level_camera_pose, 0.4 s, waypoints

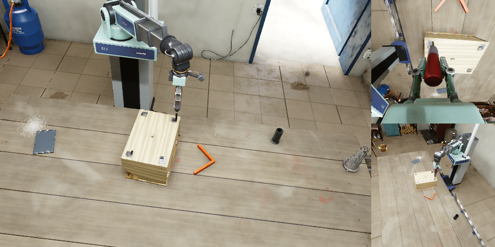R 49 997 1034, 1 100 0, -8 0 -100, 31. Base. Camera 1339, 6 75 65, 100 -8 0
R512749509501600500492500400031 B500500500

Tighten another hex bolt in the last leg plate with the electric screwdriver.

R512751509501600500492500400021
